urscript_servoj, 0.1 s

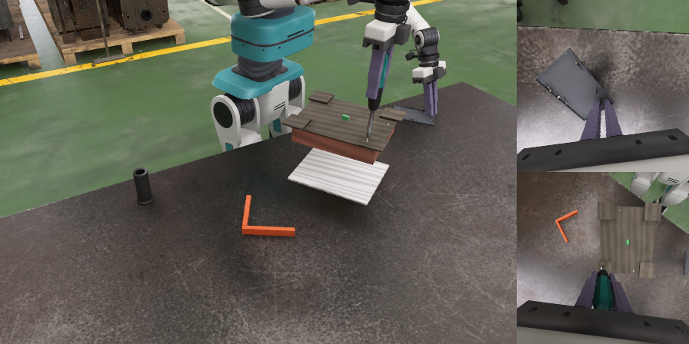R joints 100 29 -85 59 -87 104 -157, 581 -247 333, -3 0 -100, -12 99 0, 27. L joints 39 56 -60 95 -126 62 -151, 505 331 18, 30 -4 -95, 14 99 0, 10. Torso joints 409. Base. Camera 1045 -1125 802, -56 58 -59, 72 69 0
servoj([1.7478, 0.5138, -1.4863, 1.0278, -1.5123, 1.8218, -2.7348]) # right
rq_move(201) # right
servoj([0.6830, 0.9860, -1.0481, 1.6574, -2.2015, 1.0818, -2.6313]) # left
rq_move(235) # left
set_torso([0.409])
set_base([0.000, 0.000, 0.0000])

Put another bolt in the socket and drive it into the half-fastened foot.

rq_move(255) # right
rq_move(241) # left
set_base([0.000, 0.000, -0.0004])
